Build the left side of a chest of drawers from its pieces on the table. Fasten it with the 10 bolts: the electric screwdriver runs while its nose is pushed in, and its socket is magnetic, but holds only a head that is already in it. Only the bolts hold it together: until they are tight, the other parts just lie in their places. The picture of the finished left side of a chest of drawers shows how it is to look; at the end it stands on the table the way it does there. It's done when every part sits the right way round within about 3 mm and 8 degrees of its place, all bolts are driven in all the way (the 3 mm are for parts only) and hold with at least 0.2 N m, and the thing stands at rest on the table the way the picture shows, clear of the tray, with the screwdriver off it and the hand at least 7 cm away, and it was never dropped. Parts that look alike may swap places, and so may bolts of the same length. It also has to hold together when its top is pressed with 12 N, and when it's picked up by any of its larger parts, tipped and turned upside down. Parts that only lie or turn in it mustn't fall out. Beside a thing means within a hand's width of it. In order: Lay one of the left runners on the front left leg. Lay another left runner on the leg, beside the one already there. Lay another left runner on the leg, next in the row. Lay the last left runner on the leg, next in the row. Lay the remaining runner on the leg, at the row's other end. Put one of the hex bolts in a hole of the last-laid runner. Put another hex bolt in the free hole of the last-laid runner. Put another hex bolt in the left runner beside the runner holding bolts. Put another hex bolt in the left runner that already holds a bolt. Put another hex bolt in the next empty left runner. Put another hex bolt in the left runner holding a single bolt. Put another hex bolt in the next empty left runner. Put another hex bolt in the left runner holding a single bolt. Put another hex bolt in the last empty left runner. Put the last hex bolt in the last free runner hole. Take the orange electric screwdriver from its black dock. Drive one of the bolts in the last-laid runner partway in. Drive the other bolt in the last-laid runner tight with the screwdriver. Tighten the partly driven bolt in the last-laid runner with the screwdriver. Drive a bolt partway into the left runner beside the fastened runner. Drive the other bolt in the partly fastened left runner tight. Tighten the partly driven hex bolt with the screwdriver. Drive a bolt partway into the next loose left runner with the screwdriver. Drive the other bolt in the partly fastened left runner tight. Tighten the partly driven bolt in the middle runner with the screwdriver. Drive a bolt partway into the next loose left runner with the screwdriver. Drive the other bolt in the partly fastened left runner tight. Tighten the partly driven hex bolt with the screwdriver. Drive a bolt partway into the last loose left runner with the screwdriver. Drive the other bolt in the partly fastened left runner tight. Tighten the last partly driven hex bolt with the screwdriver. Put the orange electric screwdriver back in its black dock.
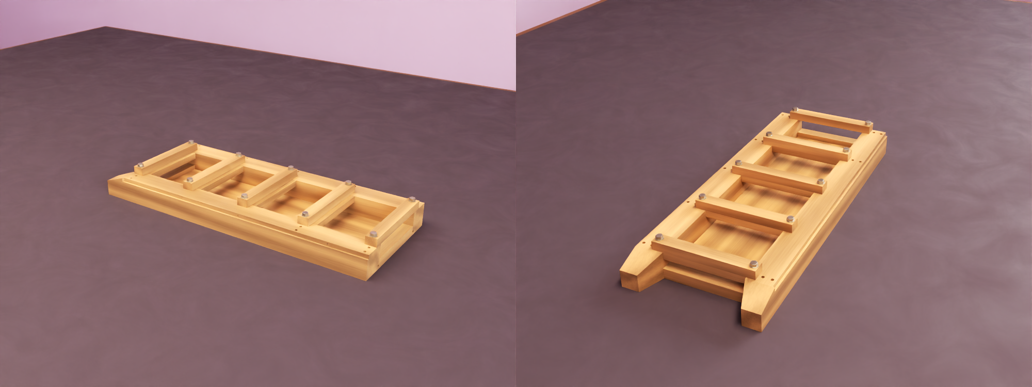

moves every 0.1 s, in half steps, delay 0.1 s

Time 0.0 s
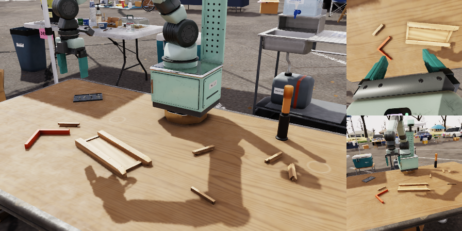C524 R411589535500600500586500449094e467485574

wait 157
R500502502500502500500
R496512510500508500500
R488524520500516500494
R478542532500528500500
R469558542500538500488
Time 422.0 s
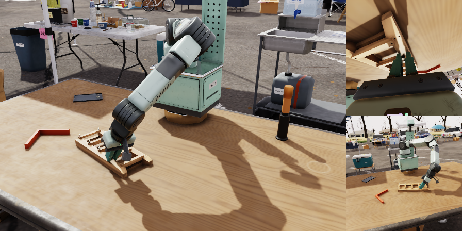C524 R448649490464585539418491444013e519551512

hold
hold
hold
hold
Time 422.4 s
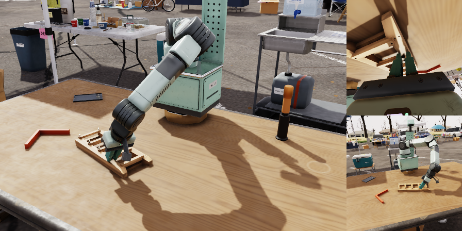C524 R448649490464585539418491444013e519551512

hold
hold
hold
hold
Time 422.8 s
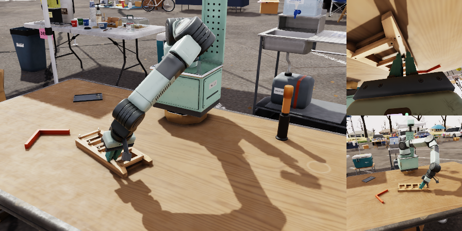C524 R448649490464585539418491444013e519551512

hold
hold
hold
hold
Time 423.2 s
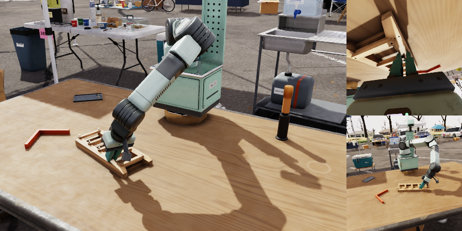C524 R448649490464585539418491444013e519551512

hold
hold
hold
hold
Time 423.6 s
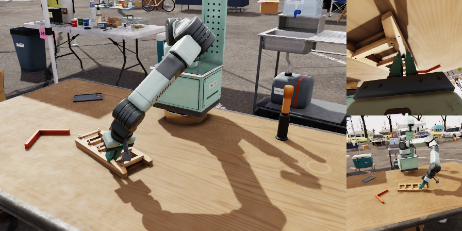C524 R448649490464585539418491444013e519551512

hold
hold
hold
hold
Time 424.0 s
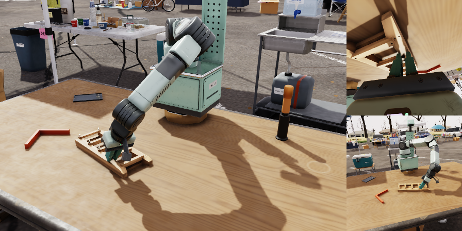C524 R448649490464585539418491444013e519551512

hold
hold
hold
hold
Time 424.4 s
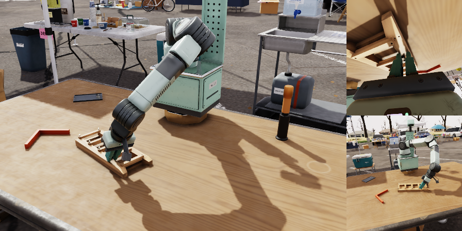C524 R448649490464585539418491444013e519551512

R500498500
R500484500502500498500
R498468502502502496500
R492458520502508490500
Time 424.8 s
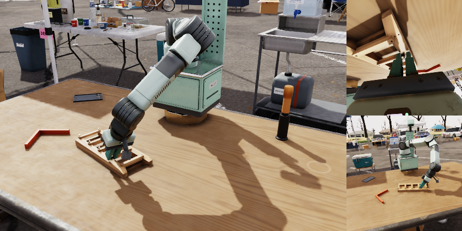C524 R448646490465585539418492444013e519550512

R483458542500516484500
R473466566494526484500
R465480586488534488500
R461490593486536492500
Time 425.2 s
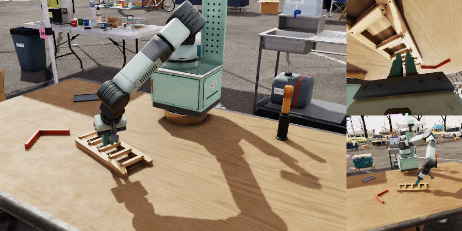C524 R443638501480589541410499457013e512539513

R459492591484536494500
R461496591482538496500
R465500588482540496500
R463498590482542498500
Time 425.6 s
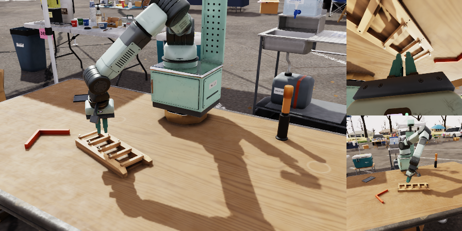C524 R435637521494594533401500484013e499528517

R459494589482542500500
R457492587480542502500
R453492587480544502500
R451496583480546504500
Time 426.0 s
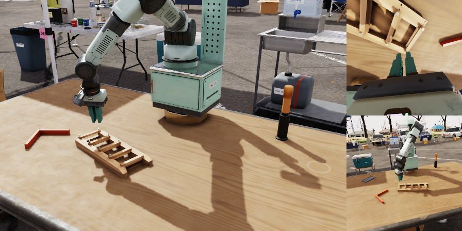C524 R426636541503598518401500517013e481519526

R451498581480546508500
R453498587480548510500
R457498595480548510500
R463498596482548512500e429474585
